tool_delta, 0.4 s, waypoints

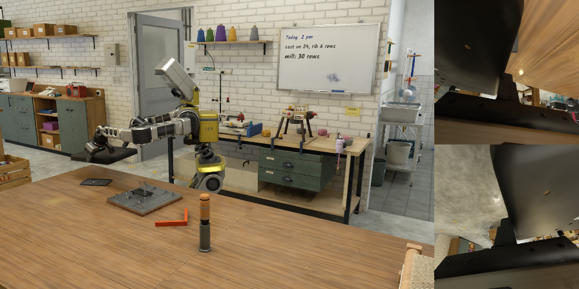R -571 523 2059, -55 81 21, -39 -2 -92, 0. L -686 522 1796, -53 81 25, -40 2 -91, 0. Base. Camera 666, 0 24 97, 100 0 0

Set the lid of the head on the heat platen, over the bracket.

R498505497496499501500 L495480501506500502501 B494500473
